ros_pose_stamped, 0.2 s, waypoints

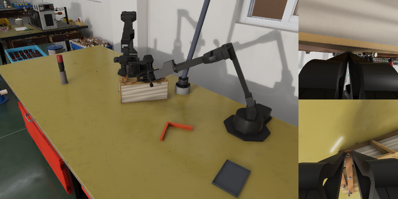R 289 -207 136, 2 2 -100, -68 74 0, 12. L 245 -104 136, -27 -85 -46, 96 -29 -1, 0. Camera 1002 781 664, -58 -64 -50, -74 67 1
right_pose: {position: {x: 0.2891, y: -0.2068, z: 0.1361}, orientation: {x: -0.363, y: 0.932, z: 0.007, w: 0.012}}
right_gripper: {position: 0.0121}
left_pose: {position: {x: 0.2449, y: -0.1043, z: 0.1359}, orientation: {x: 0.685, y: 0.511, z: -0.421, w: 0.304}}
left_gripper: {position: 0.0000}

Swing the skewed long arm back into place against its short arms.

right_pose: {position: {x: 0.2789, y: -0.1925, z: 0.1361}, orientation: {x: -0.296, y: 0.955, z: 0.011, w: 0.009}}
right_gripper: {position: 0.0027}
left_pose: {position: {x: 0.2453, y: -0.1044, z: 0.1360}, orientation: {x: 0.688, y: 0.511, z: -0.418, w: 0.301}}
